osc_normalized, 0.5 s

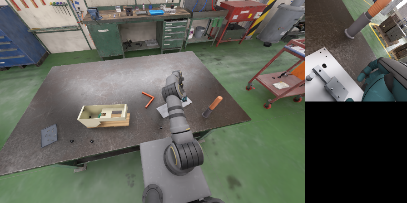R 479 -192 813, 0 4 -100, -93 -36 -2, 23, tips 13 15 91, 14 63 91, 5 37 62. Base. Camera 12 144 1493, 58 -12 -81, -20 -98 0

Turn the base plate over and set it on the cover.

[0.000, -0.009, 0.003, -0.021, 0.004, -0.006, 0.44, 0.000, 0.000, 0.000, 0.000, 0.000, 0.000, 0.000, 0.000, 0.000, 0.000, 0.000, 0.000]
